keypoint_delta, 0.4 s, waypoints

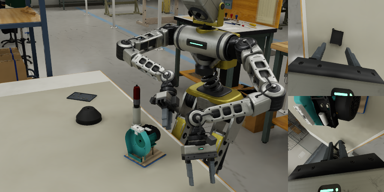R 91 576 1110, -7 64 -77, 54 67 51, 18. L 198 671 893, 9 86 -49, -98 0 -18, 63. Base. Camera 724, 0 38 93, 100 -1 0

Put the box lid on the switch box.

R500500500 L504523485498499500498500500 B500500500
